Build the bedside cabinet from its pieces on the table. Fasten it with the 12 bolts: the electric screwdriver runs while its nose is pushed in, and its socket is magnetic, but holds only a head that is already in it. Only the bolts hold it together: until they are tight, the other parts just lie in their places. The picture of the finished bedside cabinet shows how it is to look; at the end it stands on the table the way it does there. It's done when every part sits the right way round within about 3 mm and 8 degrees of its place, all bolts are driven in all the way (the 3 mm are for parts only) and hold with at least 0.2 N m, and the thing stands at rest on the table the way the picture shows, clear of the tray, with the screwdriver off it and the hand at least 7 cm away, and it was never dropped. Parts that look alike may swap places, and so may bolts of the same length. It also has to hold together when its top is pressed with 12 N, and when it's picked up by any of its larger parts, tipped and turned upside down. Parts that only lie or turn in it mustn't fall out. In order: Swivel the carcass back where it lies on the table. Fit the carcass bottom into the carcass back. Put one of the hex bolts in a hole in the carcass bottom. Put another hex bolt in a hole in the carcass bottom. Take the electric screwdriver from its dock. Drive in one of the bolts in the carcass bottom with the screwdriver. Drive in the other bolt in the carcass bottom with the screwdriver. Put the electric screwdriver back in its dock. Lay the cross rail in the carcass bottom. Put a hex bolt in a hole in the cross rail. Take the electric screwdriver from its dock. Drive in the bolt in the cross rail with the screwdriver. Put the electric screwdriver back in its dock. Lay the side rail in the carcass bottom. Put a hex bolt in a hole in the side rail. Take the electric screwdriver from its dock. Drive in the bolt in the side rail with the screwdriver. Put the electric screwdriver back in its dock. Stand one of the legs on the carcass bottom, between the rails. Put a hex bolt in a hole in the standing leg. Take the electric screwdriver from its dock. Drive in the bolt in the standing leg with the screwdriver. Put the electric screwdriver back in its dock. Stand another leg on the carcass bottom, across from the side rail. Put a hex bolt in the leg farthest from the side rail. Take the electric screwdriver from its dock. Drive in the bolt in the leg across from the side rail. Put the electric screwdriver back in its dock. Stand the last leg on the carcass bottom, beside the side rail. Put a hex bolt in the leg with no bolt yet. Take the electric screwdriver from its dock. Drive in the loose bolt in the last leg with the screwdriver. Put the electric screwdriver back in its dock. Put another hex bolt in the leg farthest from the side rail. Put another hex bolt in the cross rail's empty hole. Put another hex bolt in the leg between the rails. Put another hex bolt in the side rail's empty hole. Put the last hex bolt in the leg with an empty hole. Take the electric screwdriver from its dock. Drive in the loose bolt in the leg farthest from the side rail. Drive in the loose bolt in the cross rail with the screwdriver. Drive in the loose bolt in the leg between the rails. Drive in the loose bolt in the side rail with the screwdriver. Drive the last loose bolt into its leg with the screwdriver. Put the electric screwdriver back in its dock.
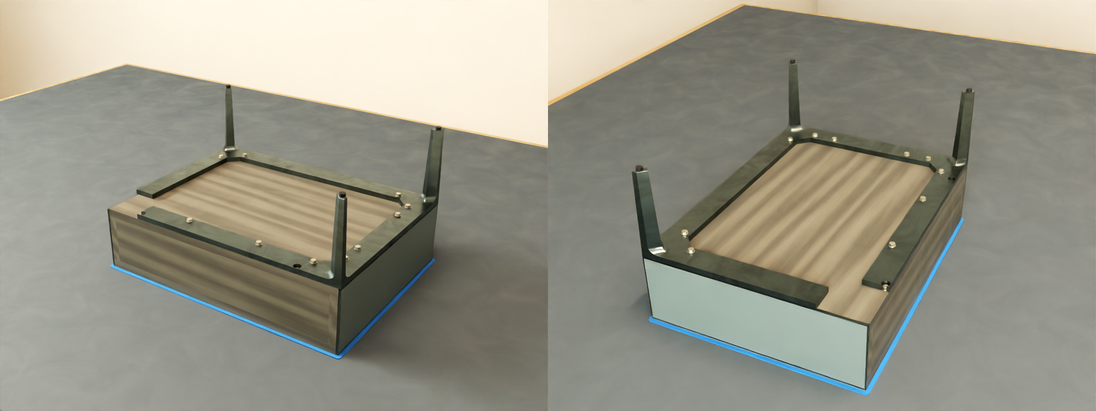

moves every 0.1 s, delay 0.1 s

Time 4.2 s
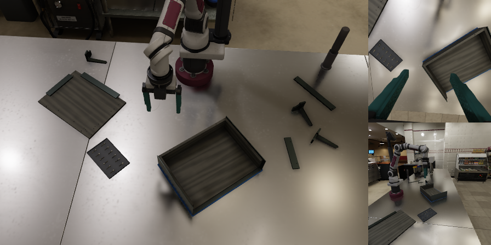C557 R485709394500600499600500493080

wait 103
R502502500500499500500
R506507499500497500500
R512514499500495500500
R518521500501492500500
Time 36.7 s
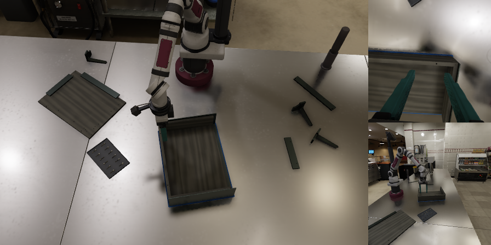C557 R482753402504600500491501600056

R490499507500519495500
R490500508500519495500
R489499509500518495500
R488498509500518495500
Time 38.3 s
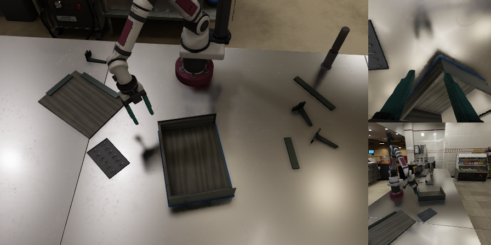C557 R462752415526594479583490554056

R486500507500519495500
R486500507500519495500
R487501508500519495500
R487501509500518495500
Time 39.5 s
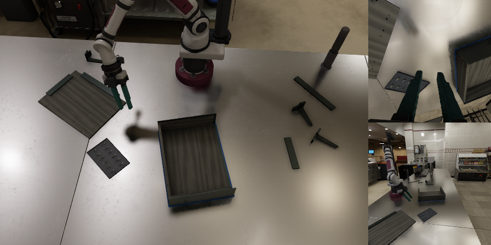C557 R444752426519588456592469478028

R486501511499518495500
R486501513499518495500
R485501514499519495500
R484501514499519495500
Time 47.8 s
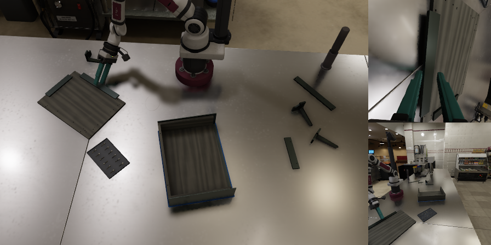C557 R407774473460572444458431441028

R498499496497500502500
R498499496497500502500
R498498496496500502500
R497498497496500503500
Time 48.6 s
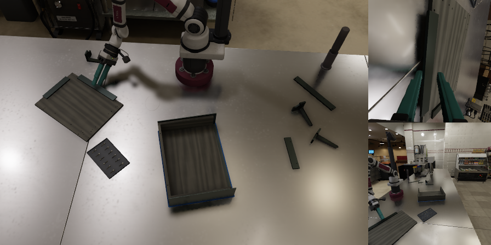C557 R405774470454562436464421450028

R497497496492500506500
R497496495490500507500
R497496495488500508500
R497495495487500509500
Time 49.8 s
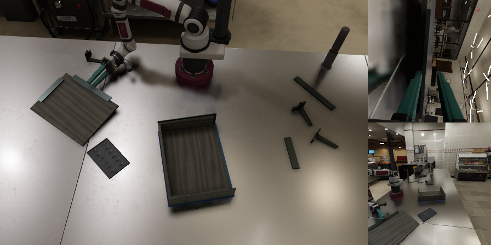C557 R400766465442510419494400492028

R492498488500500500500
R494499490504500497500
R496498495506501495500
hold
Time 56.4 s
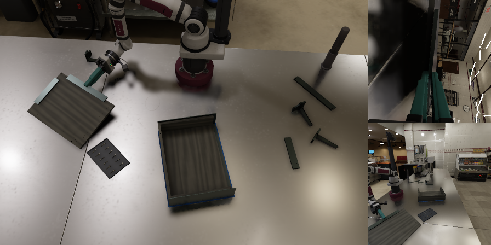C557 R399763463443523421487403481006

R516476524511500493500
R519474528511500493500
R522474531511500493500
R523475534511500492500
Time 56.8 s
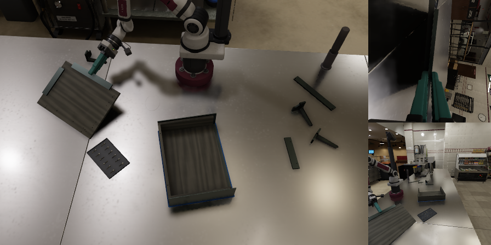C557 R406753473448543426476410465006

R524476535511501492500
R522476532512501492500
R520476529513500492500
R516476524513500491500
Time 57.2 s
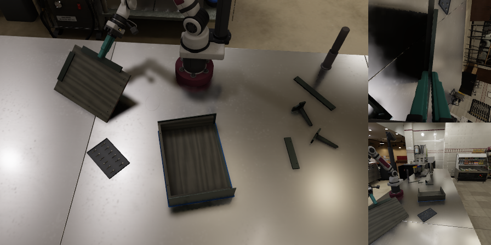C557 R416743487454562436465421449006

R512476517514501491500
R504477507515501491500
R497479498514501491500
R491481489514500491500
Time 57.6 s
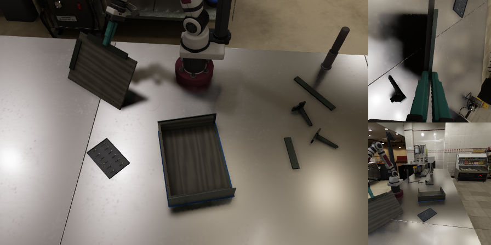C557 R420734493465580451455440434006

R486483482514500491500
R483486477514500491500
R481489474514500491500
R480491473514501491500
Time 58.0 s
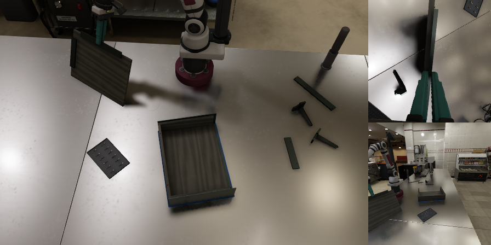C557 R414727485478593471448464423006

R479492473514501491500
R479494473514500491500
R479497473514500492500
R481498474512500493500
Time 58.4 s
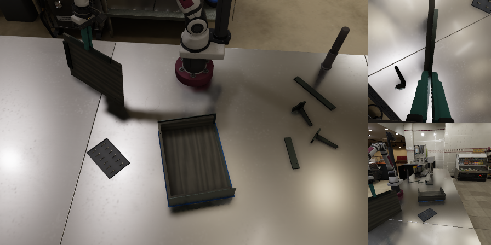C557 R407724476492599491444487418006

R483498477509500494500
R487498483506500496500
R491499488504500497500
R495500494503499499500
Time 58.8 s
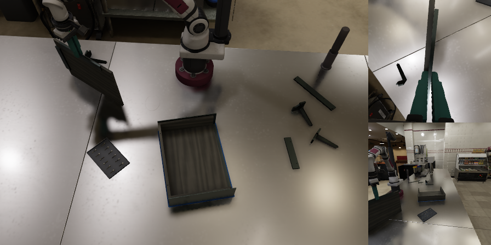C557 R401724466502600507443507418006

R498501498501499500521
hold
hold
hold
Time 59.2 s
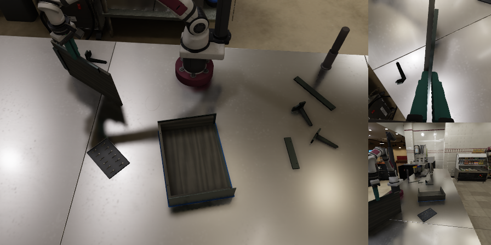C557 R399724465503600509444509418013

hold
hold
hold
R501502500500500499500
R502505500
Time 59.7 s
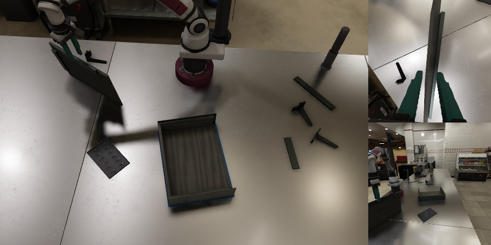C557 R399724465503600509444509418027

R502509500498501497500
R501511500496501495500
R502511501494501492500
R503510501492501489500
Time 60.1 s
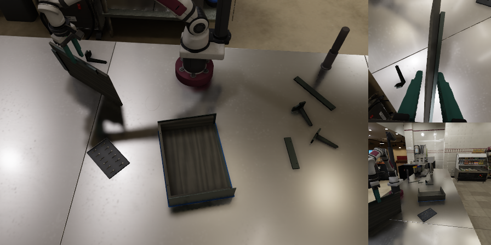C557 R400728465509599505444509418027

R503509501491501487500
R503509501491502486500
R503509501491502487500
R502508500492501489500
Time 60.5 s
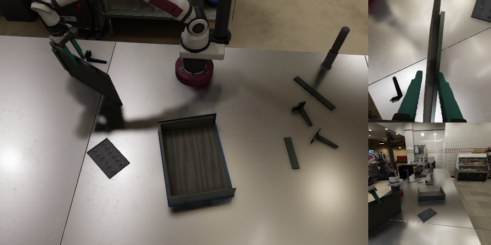C557 R401731465527596492443510418027

R502506500494501491500
R502504500496501494500
R501502500497500497500
R500500500499500499500
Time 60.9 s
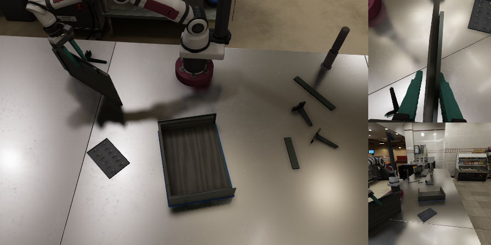C557 R402734465537591484443509418027

R500500500
hold
hold
R500500500500500500473
hold
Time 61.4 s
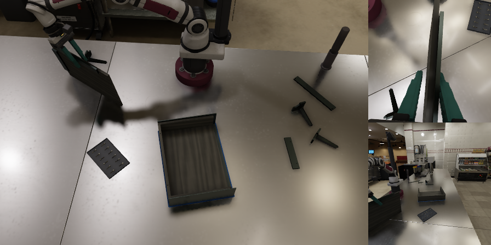C557 R402734465538591484443509418027

hold
hold
hold
hold
hold
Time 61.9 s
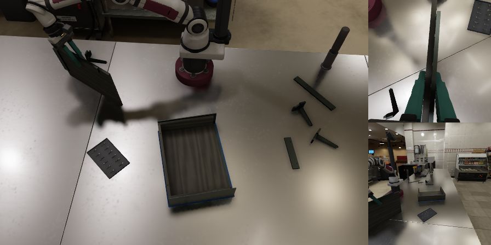C557 R402734465538591484444509418015

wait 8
R500498500
R500495499
R501489498500499500500
R503483498500496500500
R507483496500493500500
R513485493500490500500
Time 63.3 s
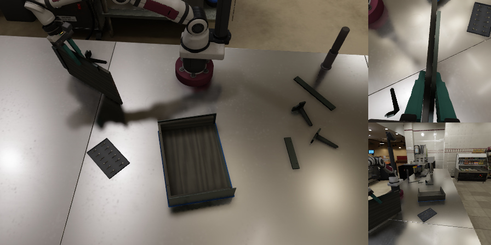C557 R403729465538591486447509416015

R518486491500486499500
R521487489499484499500
R521488489499483500500
R521489489500482500500
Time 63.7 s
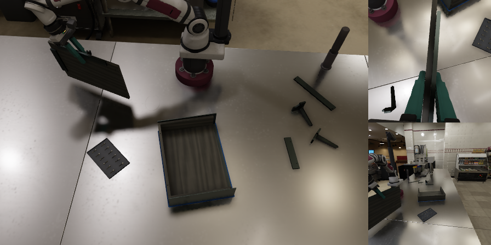C557 R411724461541591494465509407015

R521490489500481499500
R521491489500482499500
R520492489500482499500
R519492489499482499500
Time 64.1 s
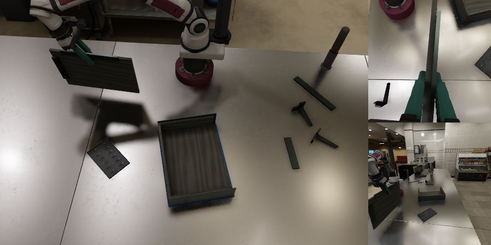C557 R419721456540591506492510401015

R519492490499482499500
R518493491500482500500
R517493491500482500500
R517492491500482499500
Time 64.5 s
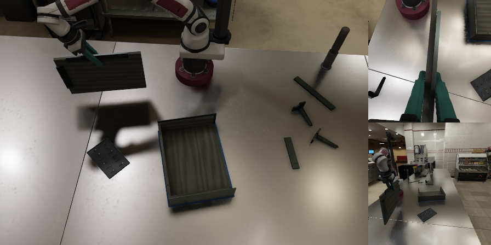C557 R426718453538591515515509402015

R517492491500482499500
R516492491500482500500
R516493490500482499500
R516493490500482499500
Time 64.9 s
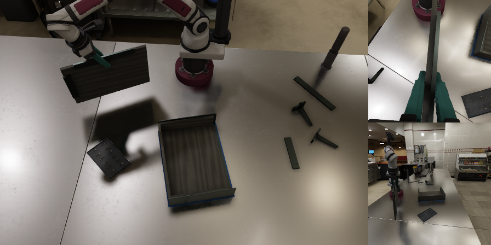C557 R433716449533591525542510410015

R515493490500482500500
R514493491500483500500
R514493491500483499500
R514494492499482499500
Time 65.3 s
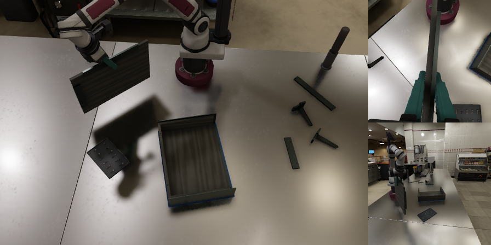C557 R440713445524591534567510426015

R513495492499482498500
R513495492499483497500
R514494492499483497500
R514494491498483497500
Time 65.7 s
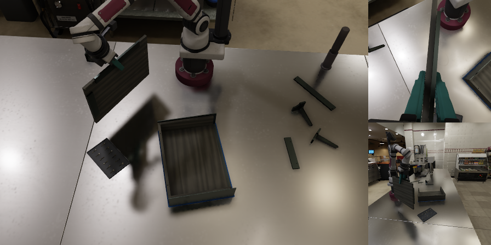C557 R445711441517591537584506446015

R514495491498483496500
R513496492498483495500
R513496493499484494500
R513496492499484493500
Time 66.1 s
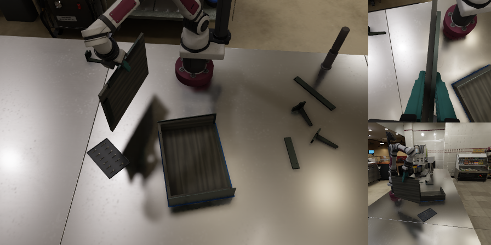C557 R450710438513591538594501467015

R513497492499484493500
R513497492499484493500
R513498492499484493500
R513498493500484493500
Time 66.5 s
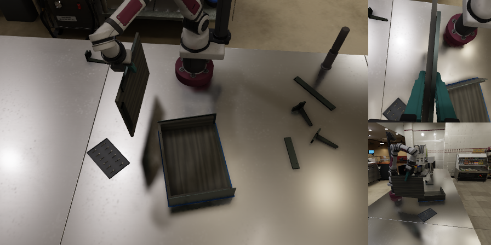C557 R457709434512591540599489494015

R514499494501484492500
R513499494501483492500
R513500494501484493500
R513499494501484493500
